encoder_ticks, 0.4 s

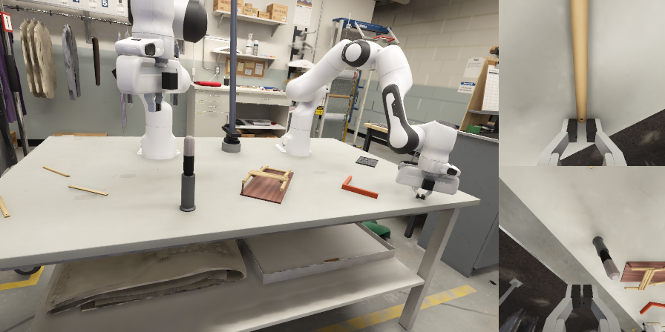R joints -2 1 -2 122 0 57 -57, 597 -397 301, 0 0 -100, -80 61 1, 3. L joints -20 43 1 106 -2 31 -60, 658 563 15, -1 0 -100, 68 74 -1, 10. Camera 1292 -425 406, -87 36 -33, 35 93 10
2020,2056,2031,3441,2048,2697,1399,3,1822,2537,2060,3253,2029,2404,1364,10

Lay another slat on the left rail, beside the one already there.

2021,2055,2031,3441,2044,2697,1402,6,1826,2462,2067,3292,2025,2439,1359,8
